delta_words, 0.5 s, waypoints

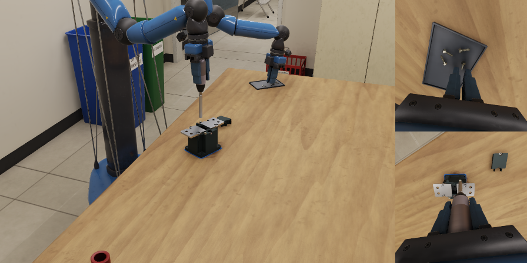R 5 486 1327, 6 100 -5, 61 0 79, 35. L 341 707 1887, -16 98 -10, 50 0 -87, 11. Base. Camera 737, -1 46 89, 100 2 0

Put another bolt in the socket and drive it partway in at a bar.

R up 1 close 8 L right 2 down 11 away 1 tipnear 2 ccw 1 tipleft 4 B500500500
